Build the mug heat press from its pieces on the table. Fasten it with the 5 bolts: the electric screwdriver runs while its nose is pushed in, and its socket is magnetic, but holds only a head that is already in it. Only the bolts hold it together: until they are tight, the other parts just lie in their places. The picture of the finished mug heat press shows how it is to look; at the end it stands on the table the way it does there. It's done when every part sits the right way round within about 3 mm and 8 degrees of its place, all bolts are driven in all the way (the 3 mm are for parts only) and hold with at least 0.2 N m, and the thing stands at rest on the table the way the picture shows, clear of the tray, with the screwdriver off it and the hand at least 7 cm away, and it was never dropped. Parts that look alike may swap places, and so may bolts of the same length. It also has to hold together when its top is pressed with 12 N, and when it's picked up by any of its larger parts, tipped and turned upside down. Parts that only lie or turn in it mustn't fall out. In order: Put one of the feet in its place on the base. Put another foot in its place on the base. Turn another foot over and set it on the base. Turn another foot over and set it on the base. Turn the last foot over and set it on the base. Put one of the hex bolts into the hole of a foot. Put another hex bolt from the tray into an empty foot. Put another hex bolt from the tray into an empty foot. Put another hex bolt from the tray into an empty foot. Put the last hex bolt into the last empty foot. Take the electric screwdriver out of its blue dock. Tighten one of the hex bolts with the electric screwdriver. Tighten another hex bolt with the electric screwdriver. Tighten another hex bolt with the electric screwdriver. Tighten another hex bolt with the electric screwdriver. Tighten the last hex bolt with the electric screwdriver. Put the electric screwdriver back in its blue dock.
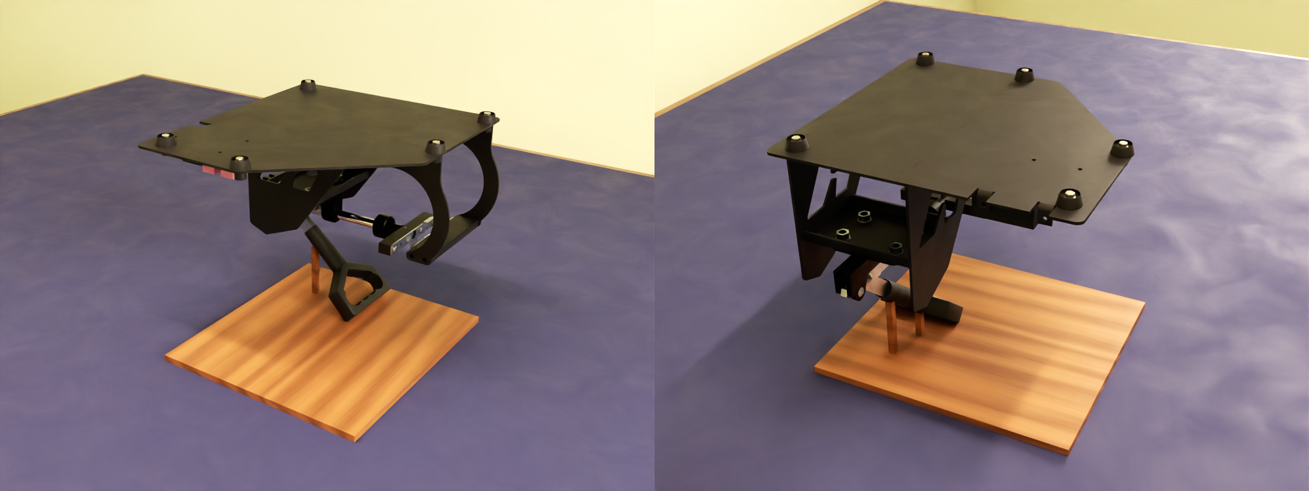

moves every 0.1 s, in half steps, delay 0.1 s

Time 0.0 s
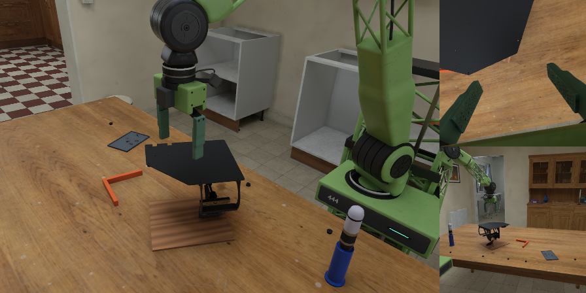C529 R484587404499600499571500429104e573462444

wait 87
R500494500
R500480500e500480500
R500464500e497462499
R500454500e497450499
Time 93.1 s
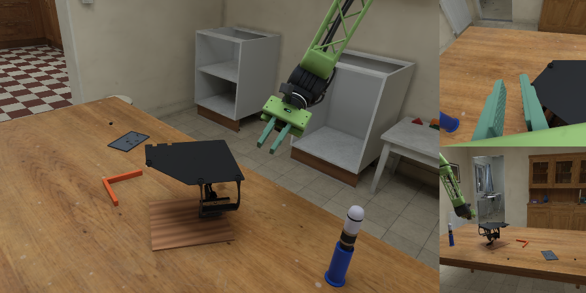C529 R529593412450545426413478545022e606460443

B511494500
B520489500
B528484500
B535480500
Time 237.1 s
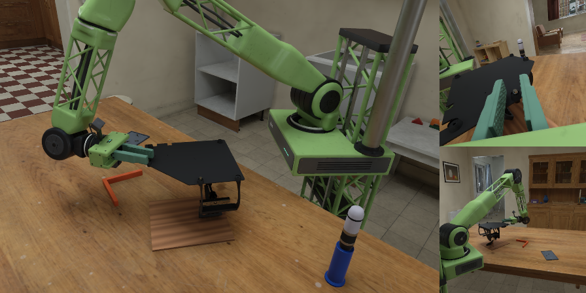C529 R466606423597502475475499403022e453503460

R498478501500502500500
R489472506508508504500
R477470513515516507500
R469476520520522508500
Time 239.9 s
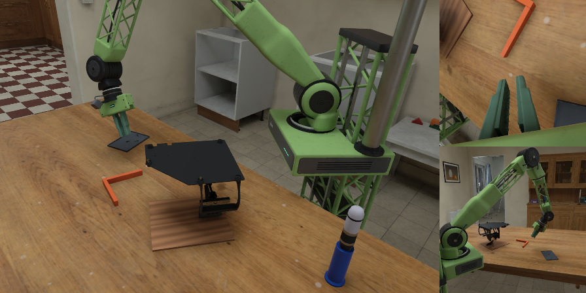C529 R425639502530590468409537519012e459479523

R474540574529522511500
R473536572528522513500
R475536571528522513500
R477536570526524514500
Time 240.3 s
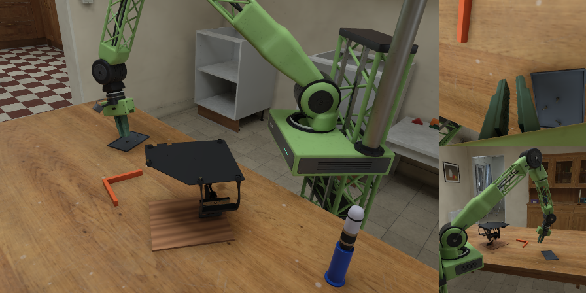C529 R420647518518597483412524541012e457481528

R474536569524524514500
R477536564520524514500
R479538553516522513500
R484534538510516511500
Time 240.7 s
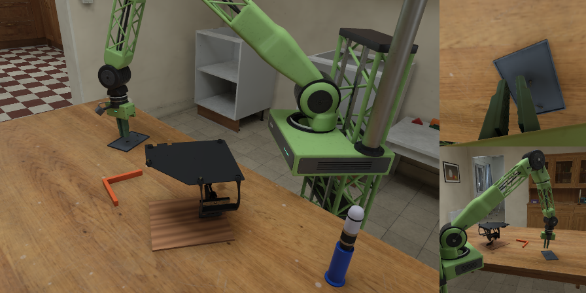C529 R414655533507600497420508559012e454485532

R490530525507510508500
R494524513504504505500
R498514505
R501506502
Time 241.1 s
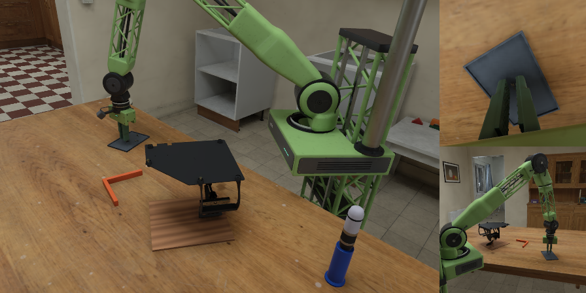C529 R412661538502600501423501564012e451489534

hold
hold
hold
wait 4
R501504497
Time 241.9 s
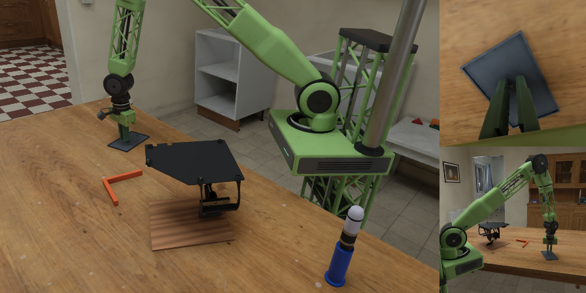C529 R412662538502600501423501564012e451489534

R503510497
R503514497
R502514499
R502510499
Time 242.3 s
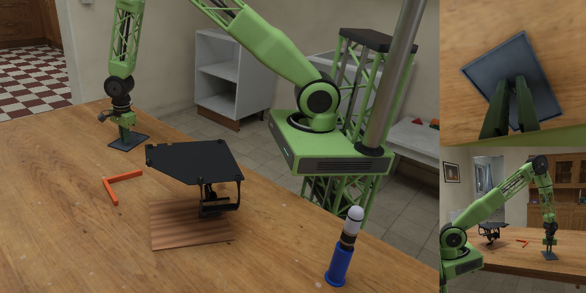C529 R413664537502600501423501564012e450490534

hold
hold
R500502500500502500488
hold
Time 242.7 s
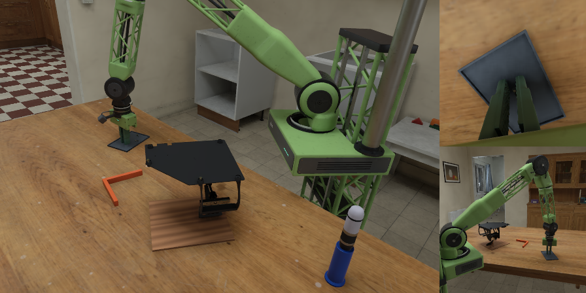C529 R413665537502600501423501564012e450491534

R500500500500500500500
hold
hold
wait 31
R502492499
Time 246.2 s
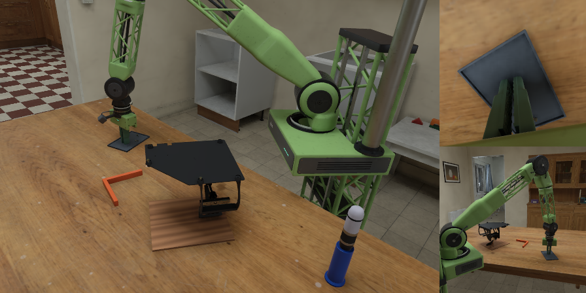C529 R413665537502600501424501564006e450491534

R507482495499498498500
R519470482495490493500
R533460469490484489500
R546454457484478487500
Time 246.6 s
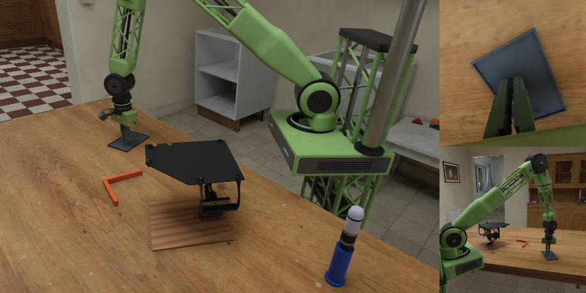C529 R417659534506600497420506559006e453486532

R554456450481476483500
R559462446477476485500
R562462443474476486500
R565462440471476489500
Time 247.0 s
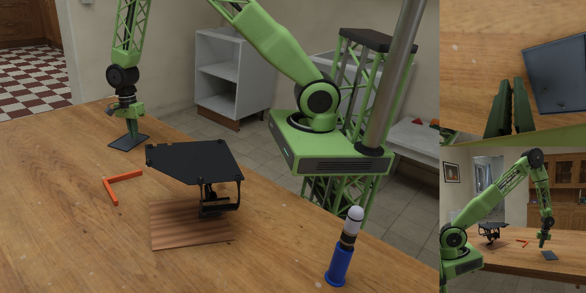C529 R430649522517597484412523541006e459479530

R566460437469478492500
R567456439469478492500
R567456439470478494500
R567458439468480495500
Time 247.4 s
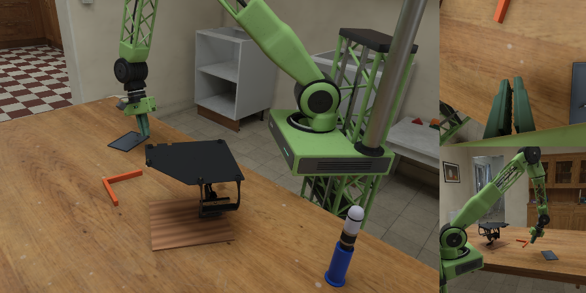C529 R444640509526591467408534520006e465473528

R569458438468480495500
R568460441468478495500
R566460442467478497500
R563462445467480497500
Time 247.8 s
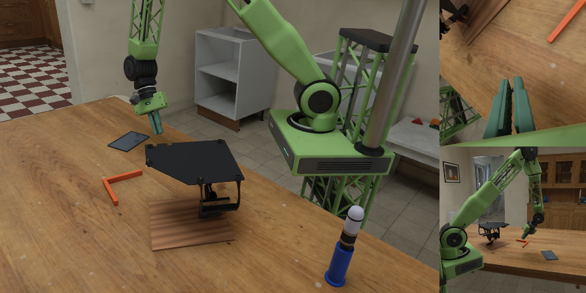C529 R459631496534581452407537497006e469469526

R563462445467480497500
R564460442467482497500
R565458444466482495500
R565458446467482497500
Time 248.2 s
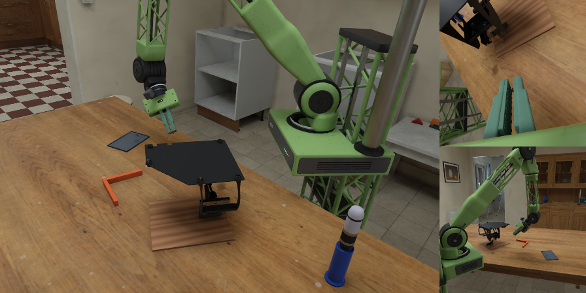C529 R473622483543567439410535475006e470467522

R567460445467482497500
R569458445467482497500
R567460445465480498500
R566462448465480498500
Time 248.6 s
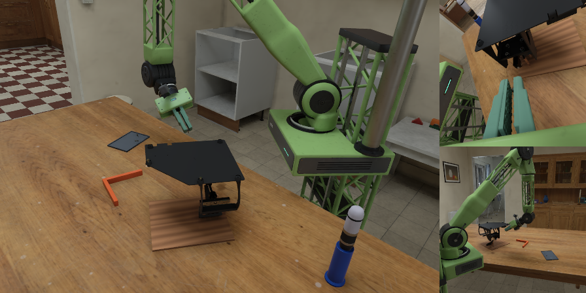C529 R487613472552551431415527455006e470467516

R562464449468482499500
R559464453468482499500
R556468456468480499500
R553476459469480497500
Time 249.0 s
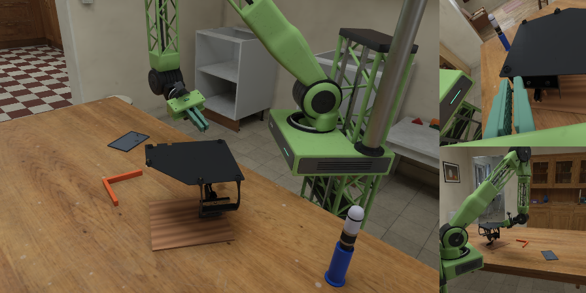C529 R500605461562534429422514439006e468470507

R549482461471482498500
R538492469476488498500
R527502480482492498500
R514510491489494500500
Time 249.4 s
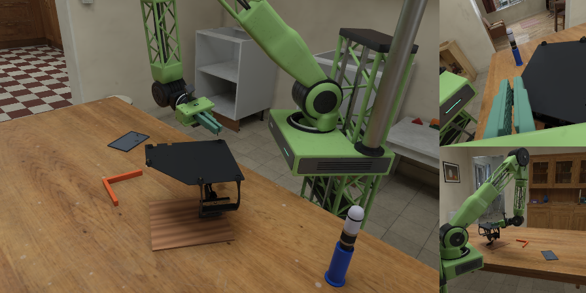C529 R509603454569520431429503430006e463476498

R507512495
R504508499
hold
hold
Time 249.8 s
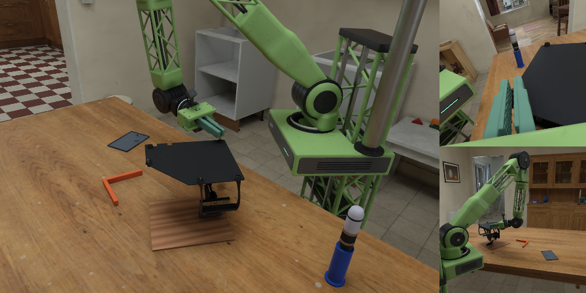C529 R510605454570519432430502429006e461479497

hold
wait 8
R499502498
R499506498
R500508500
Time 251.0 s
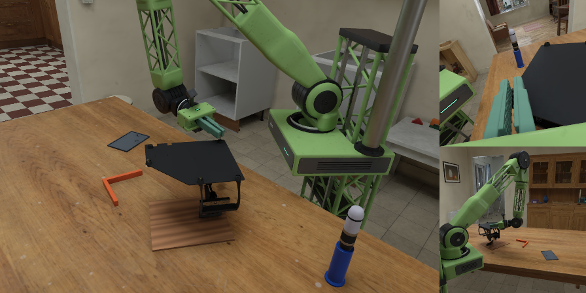C529 R510606454570520432430502429006e460479497

R500506500
R500506500
R500506500
hold
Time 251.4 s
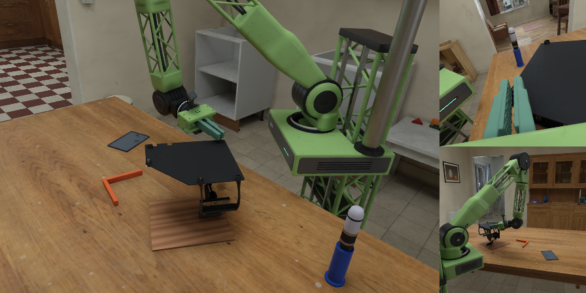C529 R510607454570519432430502429006e459481496

hold
hold
hold
hold
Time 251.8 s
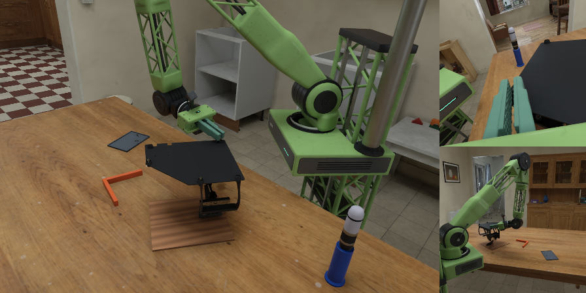C529 R510607454570520432430502429006e459481496

R498500501
hold
hold
hold
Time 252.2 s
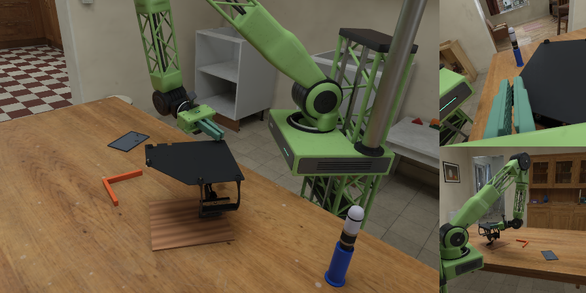C529 R510607454570520432430502429006e459481497

hold
hold
hold
hold
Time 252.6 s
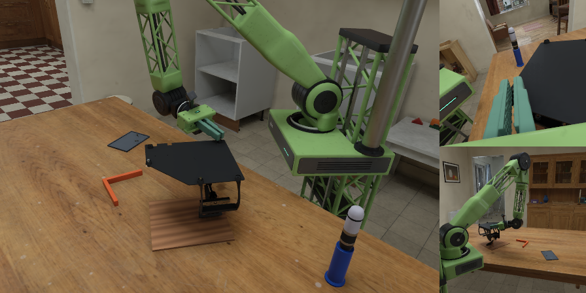C529 R510607454570520432430502429006e459481497

R500500500499500498516
hold
R500500500500500500500
R500500500
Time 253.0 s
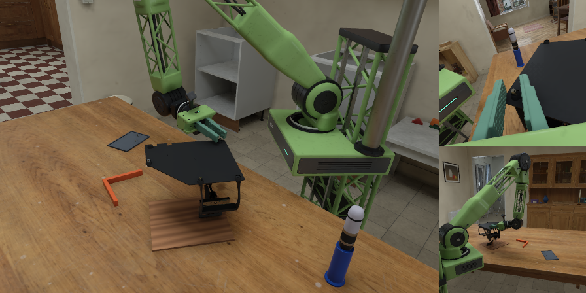C529 R510607454570519432430502429022e459481496

hold
hold
hold
hold
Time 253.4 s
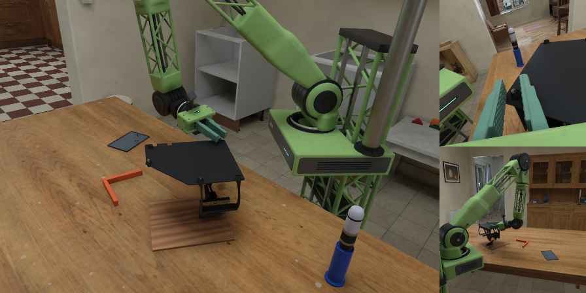C529 R510607454570519432430502429022e459481497

hold
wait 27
R500502500
R500508500
R500508500
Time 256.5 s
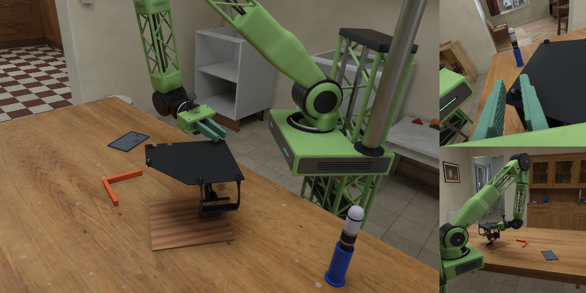C529 R510607454570519432430502429022e459481496

R500504500
hold
R500500500500500500488
hold
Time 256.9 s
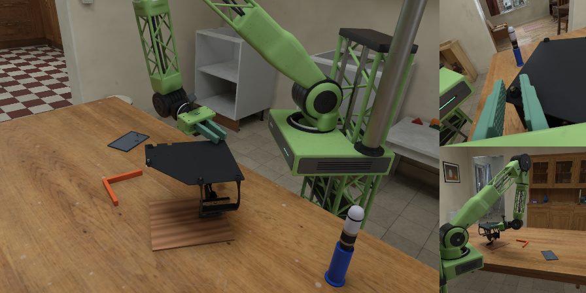C529 R510608454570519432430502429021e458482496

hold
hold
hold
R503498501500500500496
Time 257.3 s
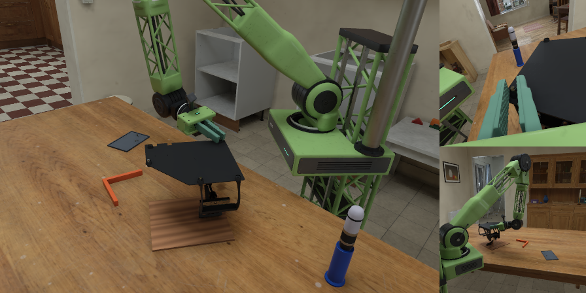C529 R510608454570519432430502429014e458482496

R503498501500500500504
hold
hold
hold
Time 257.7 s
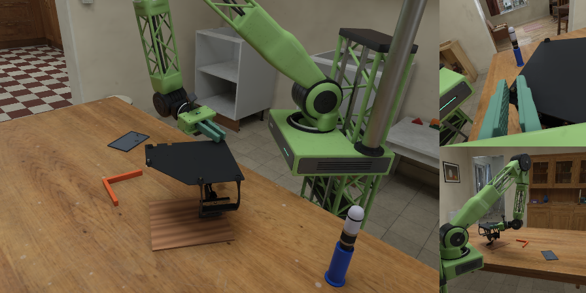C529 R510608454570519432430502429013e458482496

hold
hold
R499502498
hold
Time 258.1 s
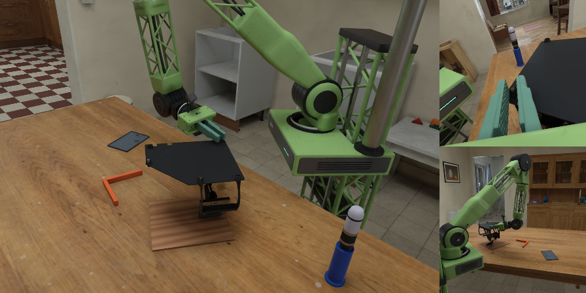C529 R510608454570519432430502429013e458482496

R498502501500500500514
R498500501500500500509
R500500500
hold
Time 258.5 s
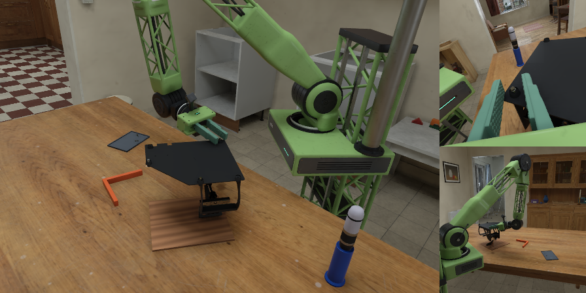C529 R510608454570519432430502429023e458482496

hold
hold
hold
hold
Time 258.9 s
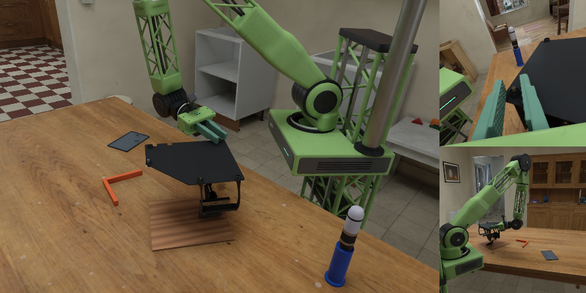C529 R510608454570519432430502429023e458482496

hold
hold
hold
hold
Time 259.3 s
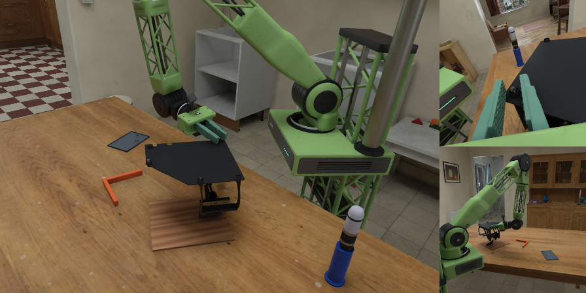C529 R510608454570519432430502429023e458482496

hold
hold
hold
hold
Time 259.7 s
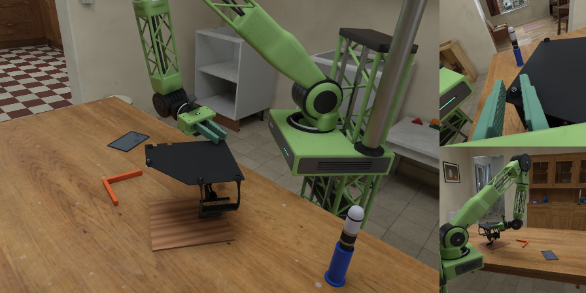C529 R510608454570519432430502429023e458482496

hold
hold
hold
hold
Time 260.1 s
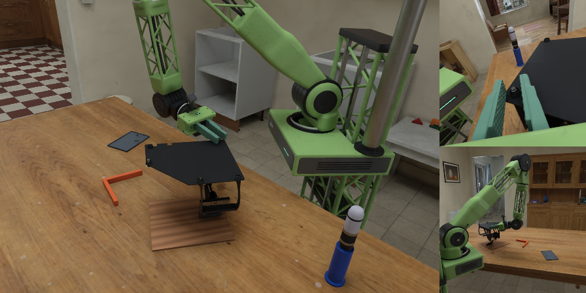C529 R510608454570519432430502429023e458482496

hold
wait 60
R500498500
R500488500
R499478503502502499500
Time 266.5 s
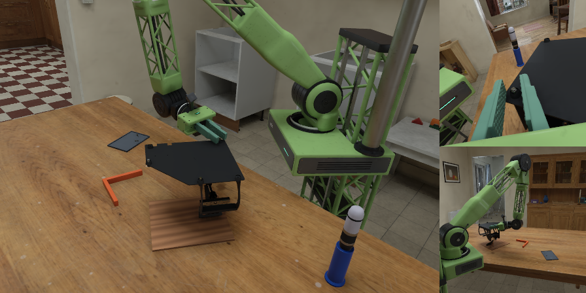C529 R510607454570519432430502429023e459481496

R490474512510506498500
R479476523519512499500
R472486534525516499500
R467498538529520498500
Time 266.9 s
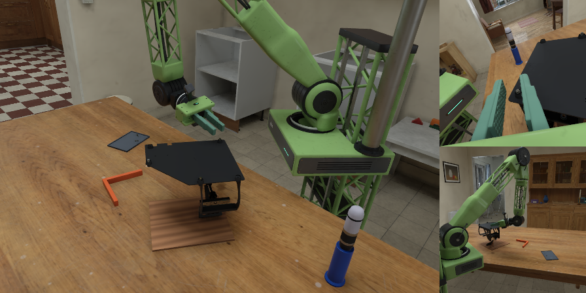C529 R507603457566525429426509434023e465474501

R463510537528520496500
R463514539528520496490
R459518540531520497500
R458518541531520497500
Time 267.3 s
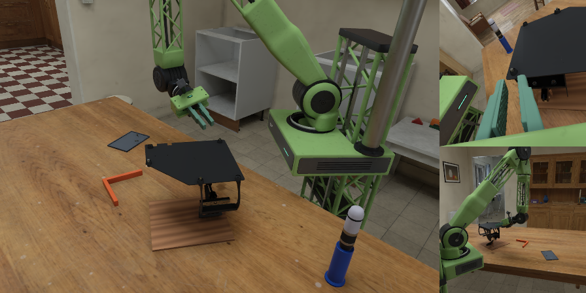C529 R497605467555541428417527452013e472465514

R454522543531520497500
R451528546531520497500
R449530546531520497500
R444534546531518497500
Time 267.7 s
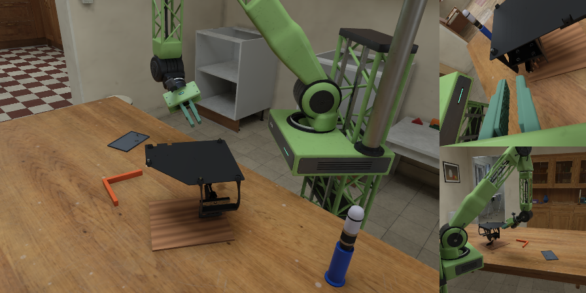C529 R487611477546556431412538473013e476462521

R443536549531518497500
R443538549533518496500
R445538548533520496500
R447536547532520499500
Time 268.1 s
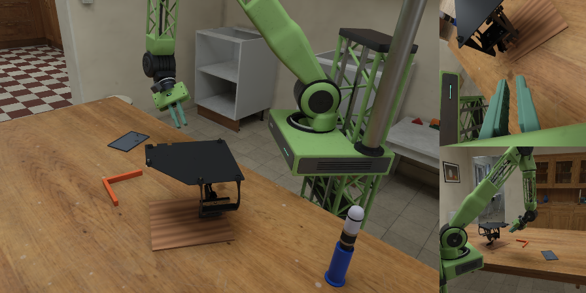C529 R474619487539570440411545495013e475463525

R448534549530520500500
R450532550529522498500
R452532550529522498500
R451532548530522500500
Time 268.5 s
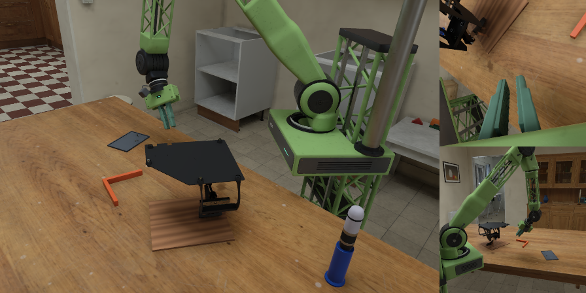C529 R463627499532581451413545519013e474464528

R450534548530522500500
R448534551530524500500
R445536554529524498500
R443538555529522498500
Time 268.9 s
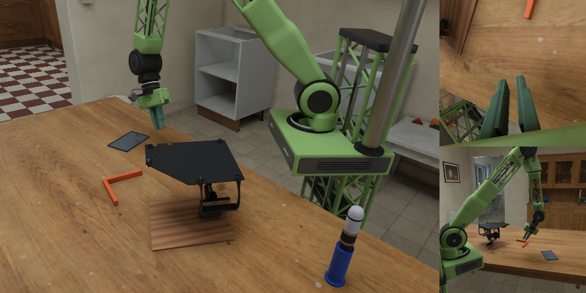C529 R452634510525590465419540544013e471467530

R443540555530522500500
R445540554529524502500
R448540555527524503500
R450540555527524503500
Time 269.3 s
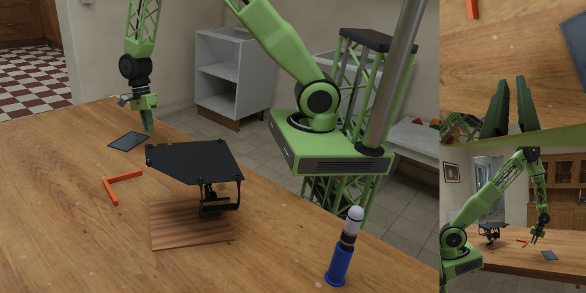C529 R441642521521595478428530562013e467471531

R450536550526526507500
R451534548523528511500
R451534548519528512500
R453536545517528513500
